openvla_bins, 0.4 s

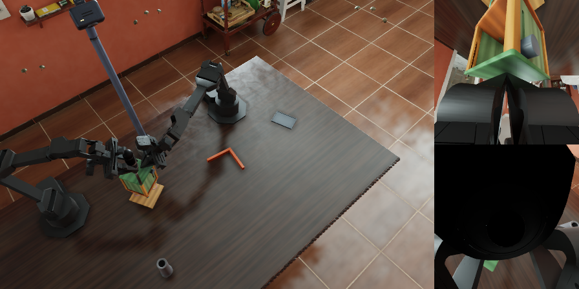R -298 75 1147, 67 33 66, 18 80 -58, 36. L -303 88 1291, -68 63 37, 41 75 -53, 0. Camera 1317, -3 -57 -82

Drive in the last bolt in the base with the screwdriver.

129 127 126 129 126 129 121 128 128 128 128 128 128 0
